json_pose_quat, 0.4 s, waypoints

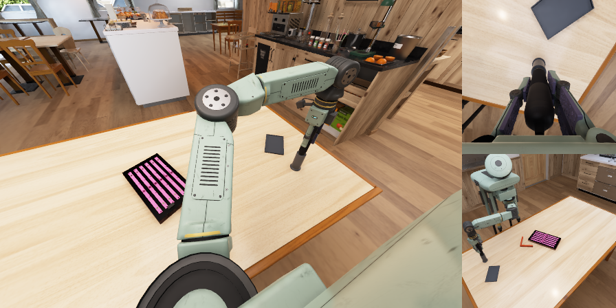R 513 -507 163, 0 0 -100, 31 -95 0, 31. Base. Head -26 45. Camera 229 -36 551, 63 -31 -71, -44 -90 0
{"arm": {"position": [0.513, -0.507, 0.163], "rotation": [0.000, -0.987, -0.160, 0.000], "gripper": 0.031}, "base": [0.000, 0.000, 0.000], "head": [-0.456, 0.787]}

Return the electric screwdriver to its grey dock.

{"arm": {"position": [0.514, -0.508, 0.163], "rotation": [-0.001, -0.987, -0.160, -0.001], "gripper": 0.050}}
